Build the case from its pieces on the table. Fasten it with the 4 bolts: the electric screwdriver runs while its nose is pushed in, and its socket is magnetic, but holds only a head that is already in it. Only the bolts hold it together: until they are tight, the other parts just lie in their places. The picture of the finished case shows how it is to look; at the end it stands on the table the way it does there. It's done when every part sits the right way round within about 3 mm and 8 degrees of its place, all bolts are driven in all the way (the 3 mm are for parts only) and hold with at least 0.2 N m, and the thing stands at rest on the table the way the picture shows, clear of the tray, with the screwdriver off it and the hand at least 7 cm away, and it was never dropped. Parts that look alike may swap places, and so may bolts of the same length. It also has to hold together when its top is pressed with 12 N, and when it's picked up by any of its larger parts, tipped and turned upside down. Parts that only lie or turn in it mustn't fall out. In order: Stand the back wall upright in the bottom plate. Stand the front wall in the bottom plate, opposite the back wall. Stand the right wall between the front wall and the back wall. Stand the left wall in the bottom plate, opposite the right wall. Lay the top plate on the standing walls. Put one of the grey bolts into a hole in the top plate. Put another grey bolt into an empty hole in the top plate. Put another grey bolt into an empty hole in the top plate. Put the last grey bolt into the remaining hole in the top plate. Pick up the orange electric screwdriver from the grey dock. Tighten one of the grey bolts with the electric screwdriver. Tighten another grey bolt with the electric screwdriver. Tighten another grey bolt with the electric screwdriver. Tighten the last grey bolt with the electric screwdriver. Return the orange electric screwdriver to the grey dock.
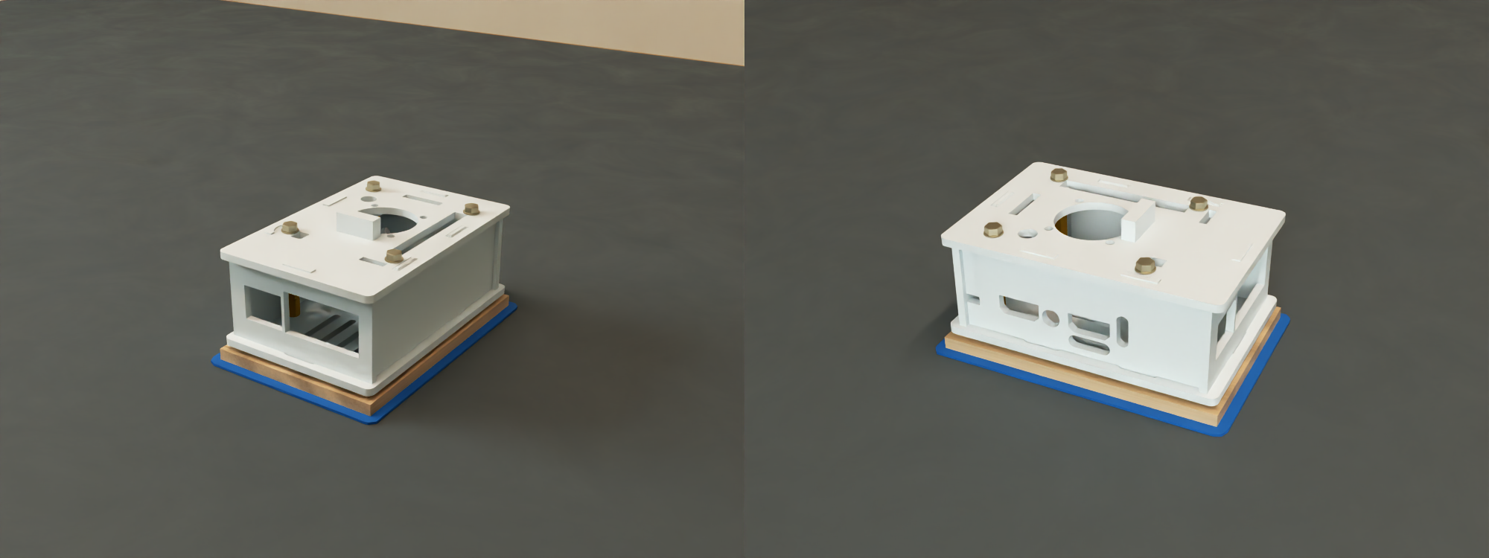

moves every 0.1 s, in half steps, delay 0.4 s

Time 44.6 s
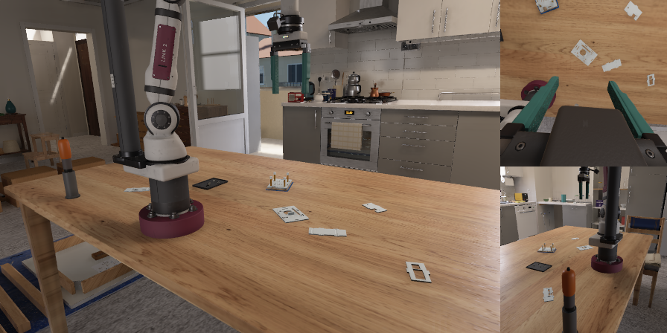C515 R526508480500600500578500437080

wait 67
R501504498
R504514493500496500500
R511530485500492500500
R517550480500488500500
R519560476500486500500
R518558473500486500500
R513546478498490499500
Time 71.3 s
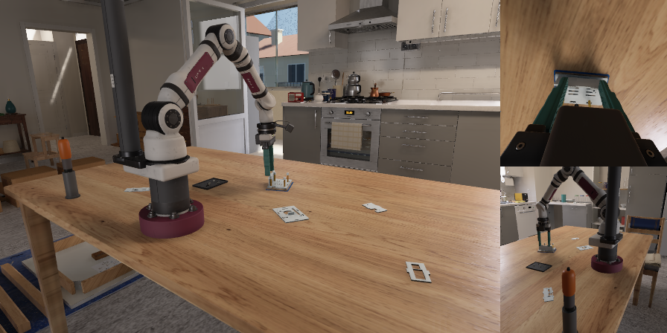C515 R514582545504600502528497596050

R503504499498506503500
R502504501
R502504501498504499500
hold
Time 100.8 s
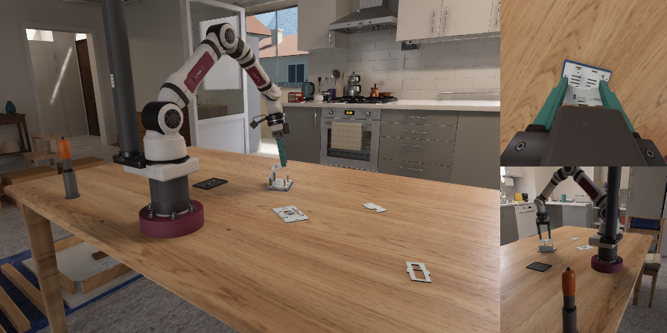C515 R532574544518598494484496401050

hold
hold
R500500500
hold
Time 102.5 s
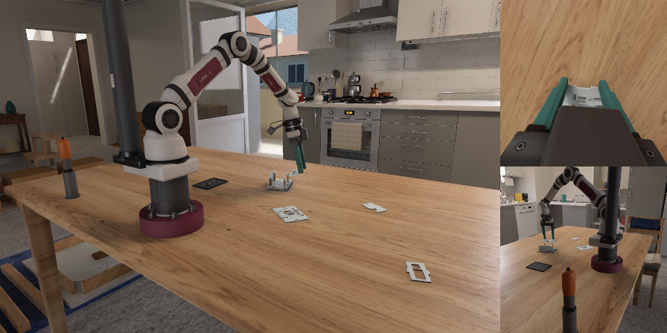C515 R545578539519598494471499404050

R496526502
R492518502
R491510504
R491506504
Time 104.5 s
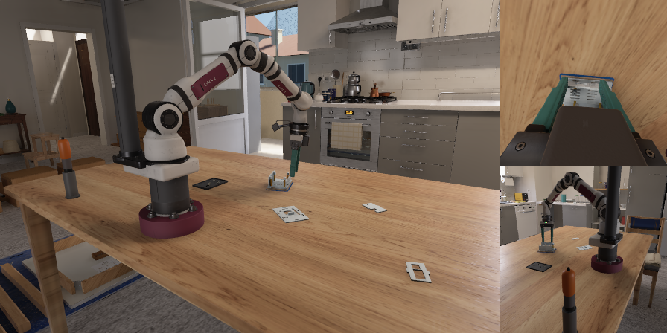C515 R537582542488599503471500404050

R498498499508498498500
R498502499505498499500
R500504500
R500504500
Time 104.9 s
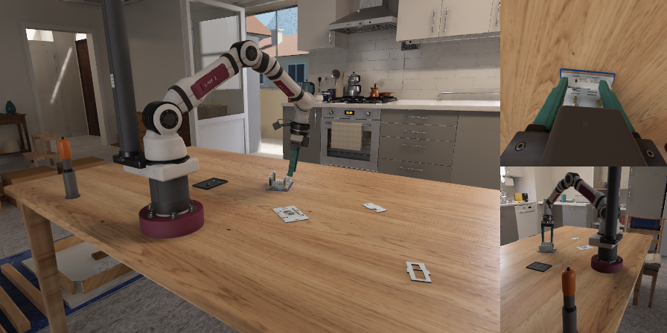C515 R535581543485598508470503405050

hold
hold
hold
hold
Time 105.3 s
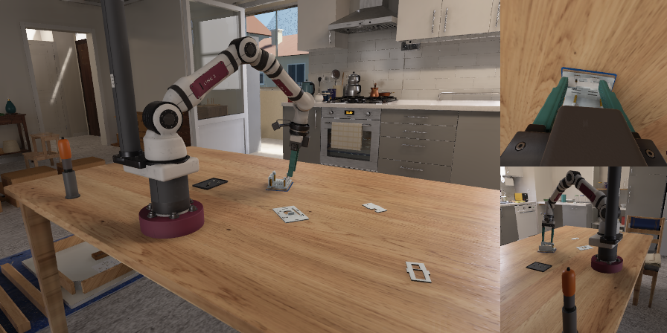C515 R535581543485598512472507404050

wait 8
R501502498500496500500
R501502498500494500500
R501502498500492500500
R499502497500494500500
hold
R499502497
R499502495498502499500
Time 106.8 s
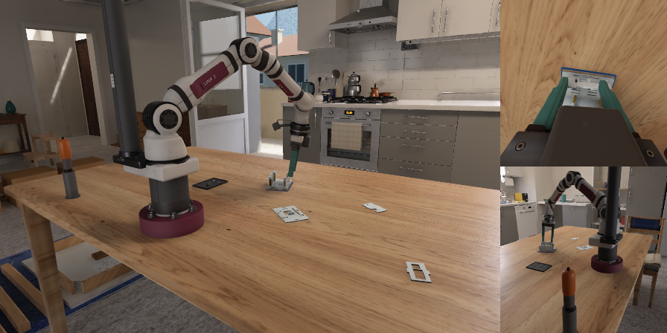C515 R535581542485598512474507404050

R499504495498506496500
R499502495499508495500
R497502494498506496500
R495504493496504495500
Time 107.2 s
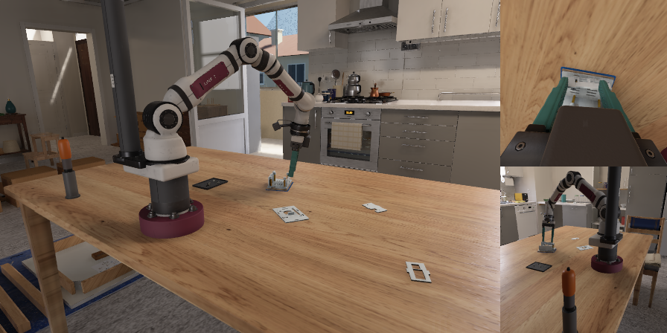C515 R535581542485598512476508403050

R494504494496502495500
R496504495494498494500
R496504495492496493500
R497504498490494494500
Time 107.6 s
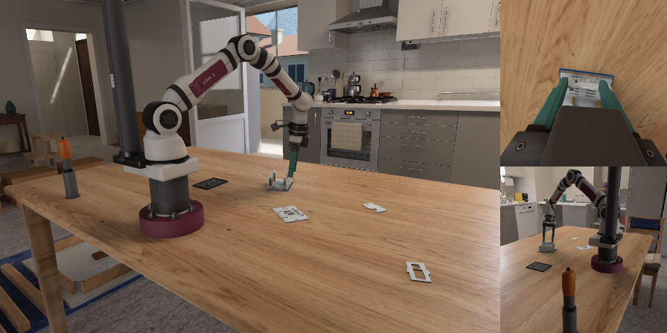C515 R535581541488599512472508404050

R496504500489496496500
R496506500490502497500
R497506498495506497500
R497504498497508498500
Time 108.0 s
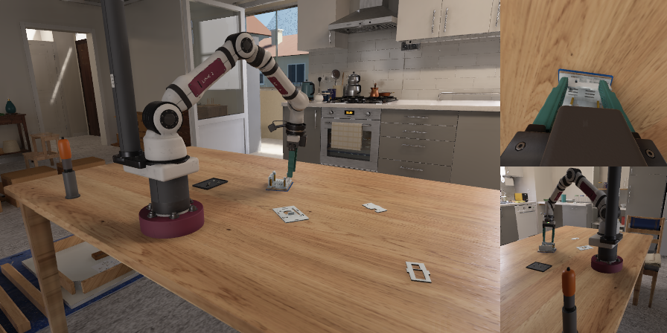C515 R535581541493599509473507404050

R498504499496508500500
R498504499496506500500
hold
R497506501496500500500
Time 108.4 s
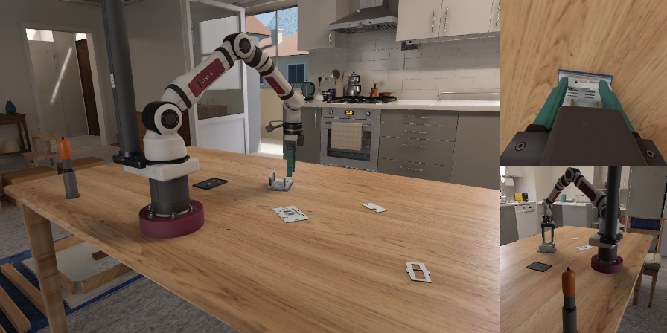C515 R535581541497600504472503404050

R497506501496496500500
R497508501496494500500
hold
R497506501498498499500
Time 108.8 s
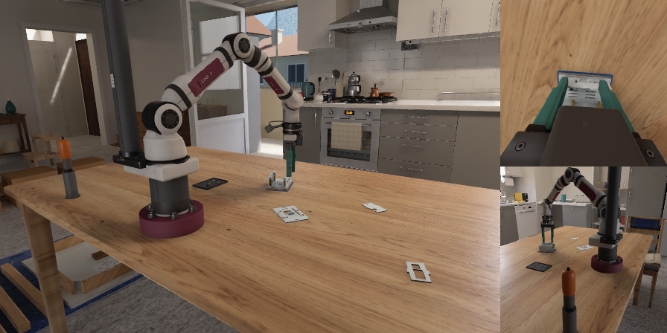C515 R534581541498600503469502405050

R498504499
hold
hold
hold
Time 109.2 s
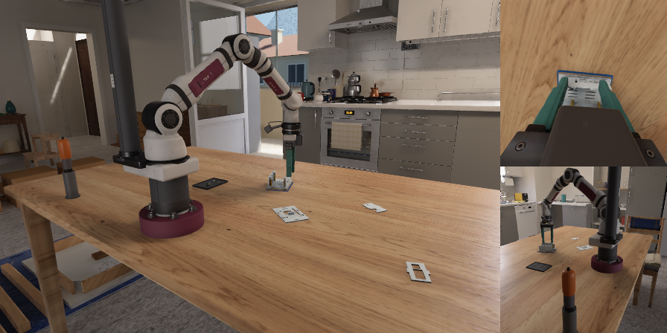C515 R534582542498600501472500404050

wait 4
R500502500500500500514
R500502500500500500508
hold
hold
R500500500
hold
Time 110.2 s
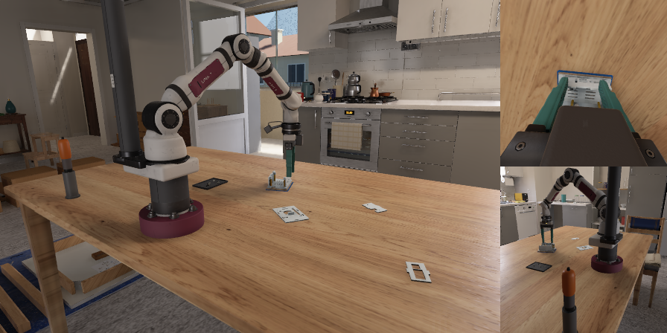C515 R534582542499600501472500404050

R499498502
R499494502
R500488500
R500478500
R500470500
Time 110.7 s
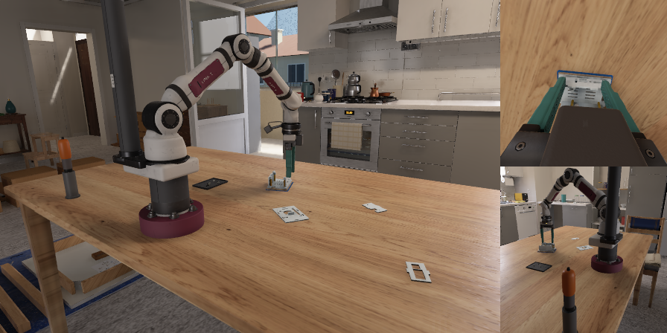C515 R534582542499600501472500404058

R500478500
R500490500
hold
hold
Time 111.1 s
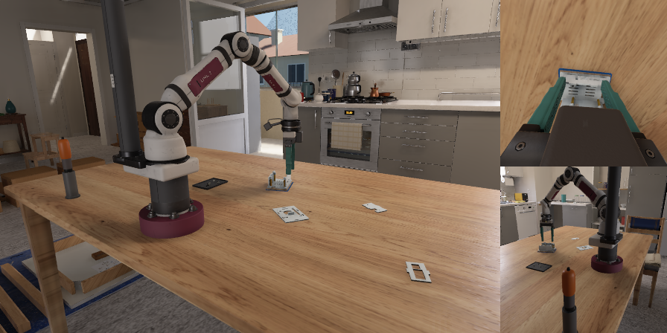C515 R534578542499600501472500404058

hold
hold
hold
hold
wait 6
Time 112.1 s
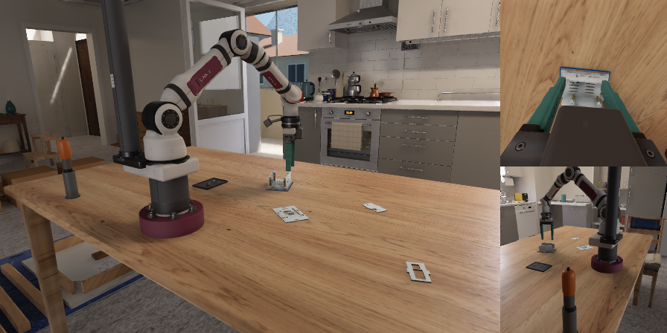C515 R534576542499600501472500404058

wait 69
R500496500
R500488500
R502482497
R503482490
R506486478
R511494460499500497500
R516498440499500497503
R520496417498500496500
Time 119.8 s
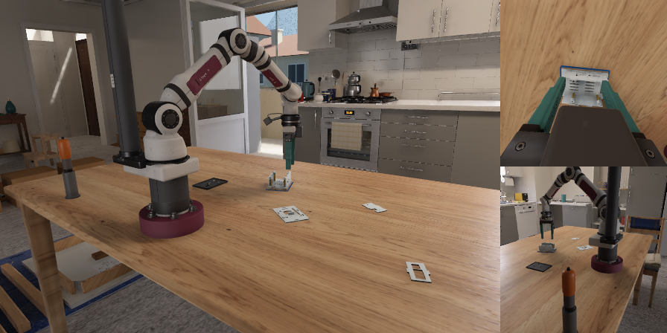C515 R534574542499600501472500404058

R523494405498500496494
R524494403498500496500
R523496412498500496487
R522498430496500495500
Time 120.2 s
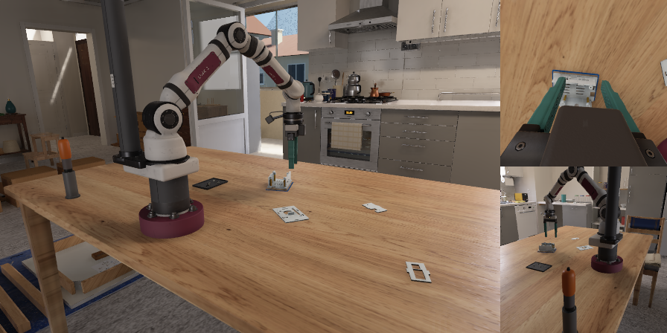C515 R536572534500600501472501404058

R518500448
R514500460
R515502458498500499492
R521502443498500496500
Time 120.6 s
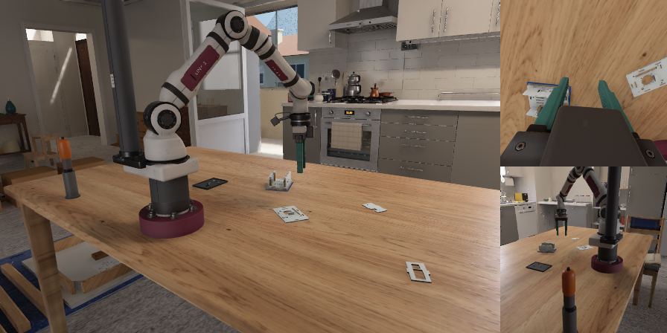C515 R541571514503600501472502404048

R528502428
R530500425498500496500
R527502433498500496500
R520502449
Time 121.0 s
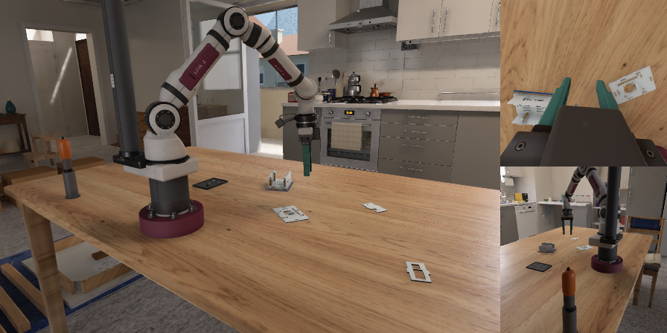C515 R545571504504600500472501404040

R516502461498500496503
R519502460
R524504447498500496500
R529506429498500496495
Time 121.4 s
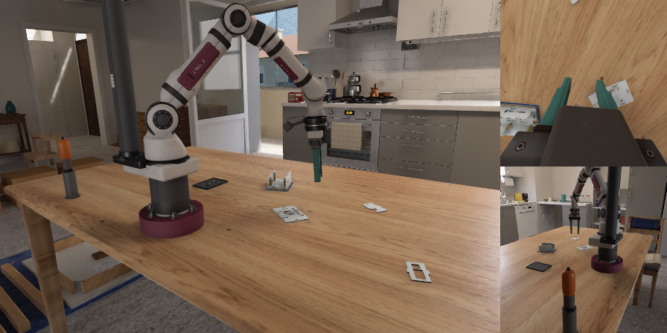C515 R550572490507600499472501404040

R534508422498500496500
R530506432498500496500
R526504448
R520504461498502496500
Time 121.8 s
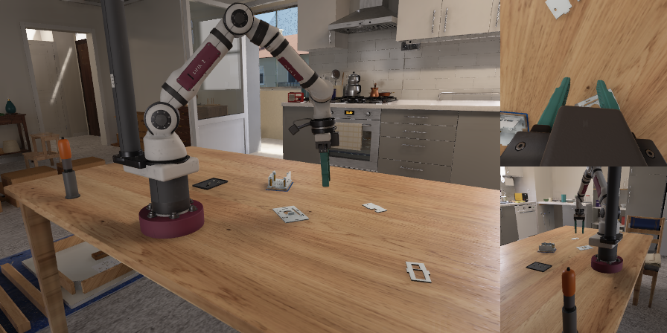C515 R554572480509600498472501404043

R518506462
R525506450498500496500
R534506434
R536510422498500496500
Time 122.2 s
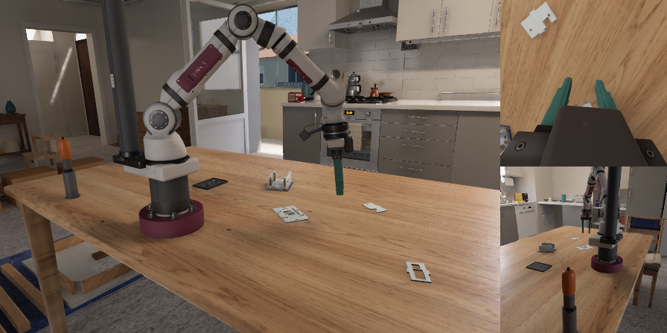C515 R560573466511599498472501404038

R535510423
R530510436498500496500
R521508452498500496500
R517508463
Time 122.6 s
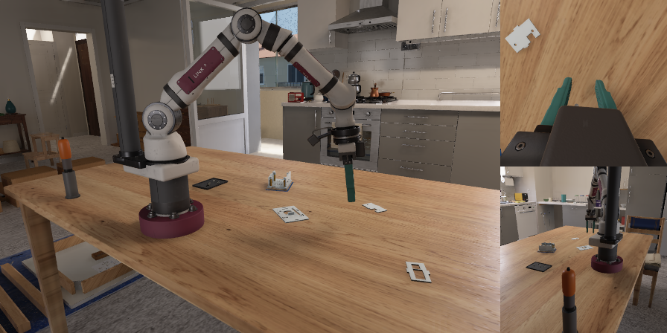C515 R565575455512599497472500404038

R519508460499500497500
R527510442498500496500
R534510422
R537512413498500496500
